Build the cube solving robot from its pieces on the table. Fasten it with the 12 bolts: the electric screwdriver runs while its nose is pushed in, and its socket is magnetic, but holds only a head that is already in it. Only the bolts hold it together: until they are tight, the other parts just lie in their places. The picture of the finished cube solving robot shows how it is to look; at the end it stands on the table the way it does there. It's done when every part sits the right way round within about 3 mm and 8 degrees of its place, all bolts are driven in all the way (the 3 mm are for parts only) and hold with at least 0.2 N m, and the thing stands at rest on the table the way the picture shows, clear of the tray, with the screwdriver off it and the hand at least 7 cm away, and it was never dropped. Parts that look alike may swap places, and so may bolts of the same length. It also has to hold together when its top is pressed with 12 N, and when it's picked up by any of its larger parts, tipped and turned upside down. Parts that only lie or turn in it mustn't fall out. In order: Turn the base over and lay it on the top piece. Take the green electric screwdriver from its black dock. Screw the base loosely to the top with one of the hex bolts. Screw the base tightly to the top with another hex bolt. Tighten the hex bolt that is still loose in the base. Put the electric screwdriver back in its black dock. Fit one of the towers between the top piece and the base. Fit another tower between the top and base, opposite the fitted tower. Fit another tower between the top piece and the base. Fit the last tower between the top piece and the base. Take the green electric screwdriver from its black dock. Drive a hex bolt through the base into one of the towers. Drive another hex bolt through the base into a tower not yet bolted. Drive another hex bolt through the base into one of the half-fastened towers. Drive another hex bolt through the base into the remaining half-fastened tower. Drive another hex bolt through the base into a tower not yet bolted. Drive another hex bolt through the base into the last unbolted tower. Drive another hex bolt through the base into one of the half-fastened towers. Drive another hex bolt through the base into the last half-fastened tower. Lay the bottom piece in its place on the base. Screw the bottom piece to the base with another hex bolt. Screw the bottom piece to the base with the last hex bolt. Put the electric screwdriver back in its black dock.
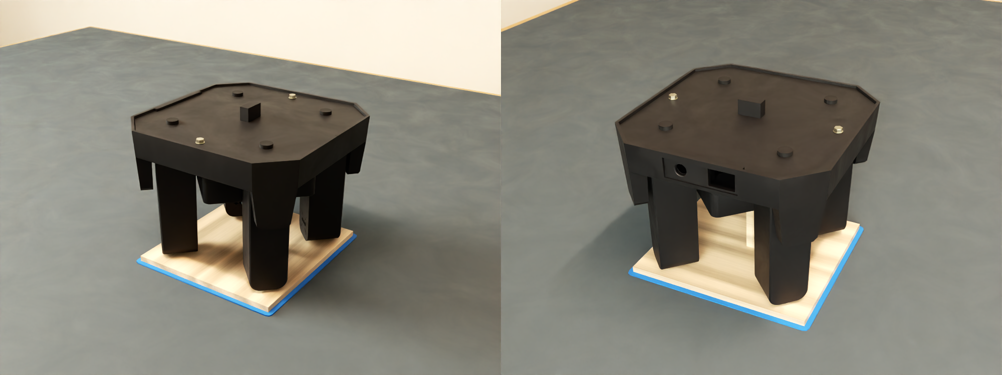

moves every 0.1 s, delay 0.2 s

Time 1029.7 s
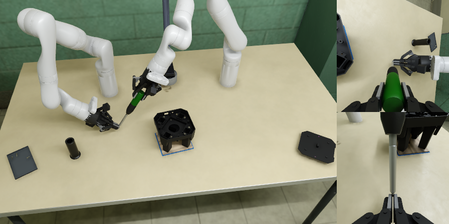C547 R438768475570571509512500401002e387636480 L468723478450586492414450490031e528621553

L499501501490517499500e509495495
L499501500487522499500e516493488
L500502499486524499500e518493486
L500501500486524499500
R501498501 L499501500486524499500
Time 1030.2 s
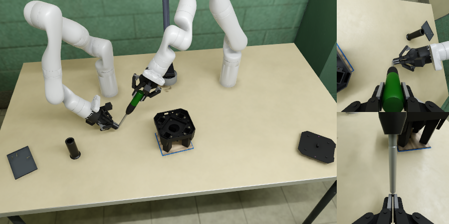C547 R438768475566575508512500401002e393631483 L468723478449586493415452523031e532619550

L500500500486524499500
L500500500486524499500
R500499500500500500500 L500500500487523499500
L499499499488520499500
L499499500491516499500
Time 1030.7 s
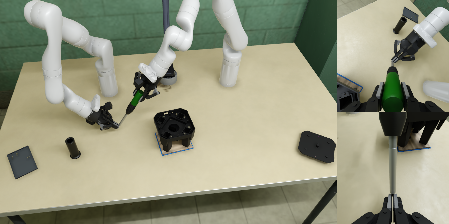C547 R438768475566575508512500401002e393631483 L468723478448585493436466569031e537617546

L500500500495508500500
hold
hold
hold
hold
hold
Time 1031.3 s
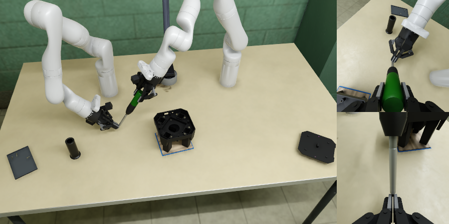C547 R438768476566575508512500401002e394631483 L468723478448585494449475583031e539617545

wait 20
R501500500500500500514
R501500500500500500504
L501499500
R499500500
hold
hold
hold
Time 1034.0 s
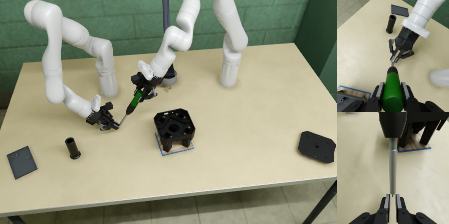C547 R438768476566575508512500401010e394631483 L468723478449586494449475583031e539617545

hold
hold
hold
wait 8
L500498500
L501497500
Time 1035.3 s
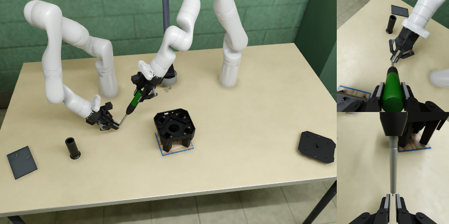C547 R438768476566575508512500401010e394631483 L468723478449586494449475583031e539617545

L502495500
L504493500
L504492500
L504492500
L503494500
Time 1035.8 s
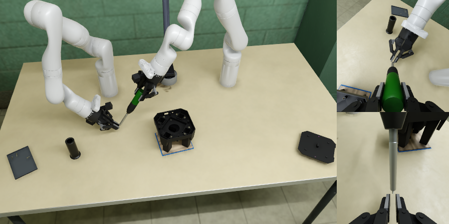C547 R438768476566575508512500401010e394631483 L469721478449586494449475583031e540616546

L502496500
L501497500
Le498501502
hold
hold
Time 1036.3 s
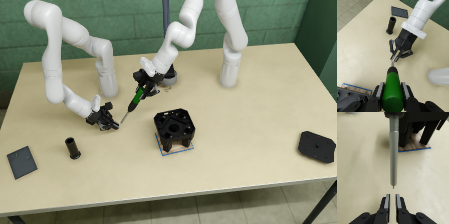C547 R438768476566575508512500401010e394631483 L470719478449586494449475583031e542615546

L500500500
hold
hold
hold
hold
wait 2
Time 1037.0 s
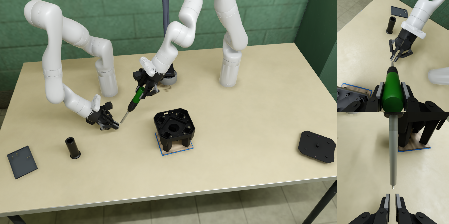C547 R438768476566575508512500401010e394631483 L470719478449586494449475583031e541615547

hold
hold
hold
hold
hold
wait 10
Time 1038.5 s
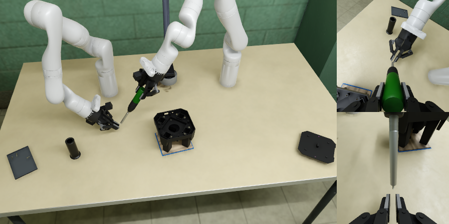C547 R438768476566575508512500401010e394631483 L470719478449586494449475583031e541615547

hold
hold
hold
hold
hold
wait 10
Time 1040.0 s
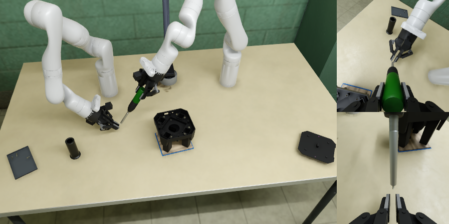C547 R438768476566575508512500401010e394631483 L470719478449586494449475583031e541615547

hold
hold
hold
hold
hold
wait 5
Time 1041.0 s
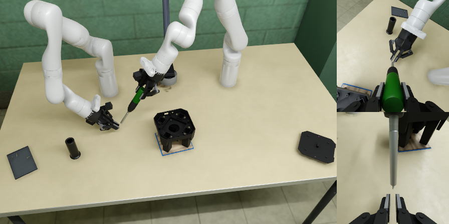C547 R438768476566575508512500401010e394631483 L470719478449586494449475583031e541615547

hold
hold
hold
hold
hold
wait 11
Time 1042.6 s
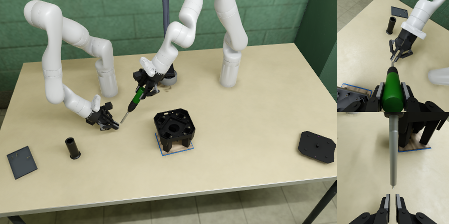C547 R438768476566575508512500401010e394631483 L470719478449586494449475583031e541615547

hold
hold
hold
hold
hold
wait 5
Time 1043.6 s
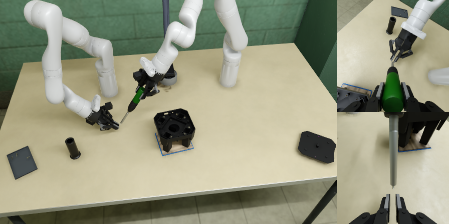C547 R438768476566575508512500401010e394631483 L470719478449586494449475583031e541615547

hold
hold
hold
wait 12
R499499500 L501498500
R497495500 L503495500
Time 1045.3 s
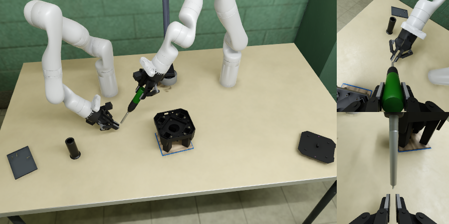C547 R438768476566575508512500401010e394631483 L470719478449586494449475583031e541615547

R494489499500501500503 L505488499500498499500
R490481497500504502503 L508479497500493497500e502496514
R486476495500507503503 L510473495501489495500
R485476495500510504496 L510474492501487494500
R485478495501512505500 L509477490502486494500
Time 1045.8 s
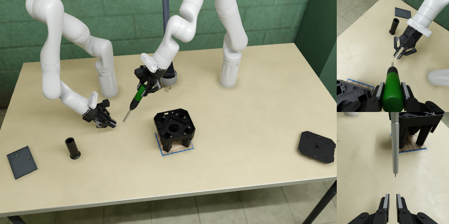C547 R435762475565576505508500400013e395627488 L473713478452587491443477579031e542614550

R485479494501512506500 L508478490502486494500
R483480493501514506500 L508478489503485493500
R480481493502516507500e522483529 L509477487504483493500
R478482492502517508500e527485528 L510477485504482493500
R477482491502518508500e527486528 L511478484504481492500
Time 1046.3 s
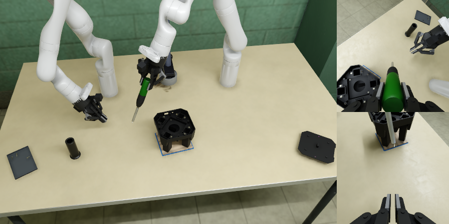C547 R426750471556582492484501401008e402615505 L478700473467593485422482559031e540614555

R476483491503518508500e524489525 L511482484505482492500
R476485491503518507500e521492521 L512485483505483494500
R475487491504518507500 L514488481505483495500
R475488491504518507500e516495515 L513489482506483495500
R473490490505518507500 L513493483506484495500
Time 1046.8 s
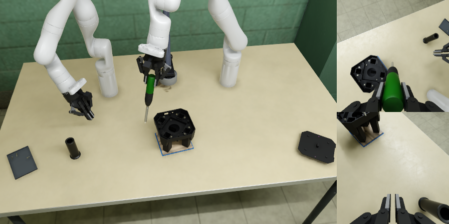C547 R413741467540590480452502412008e414609518 L484690464484598486405489529031e530621548

R472492490506518507500e516500500 L512497483505485495500
R471494490506519507500e518502493 L512500482505485496500
R469495490507520507500e520505484 L511502484506487497500
R463498488509523507500e524511469 L511506487505489497500
R460500488510525506500e526517456 L508510490504491498500
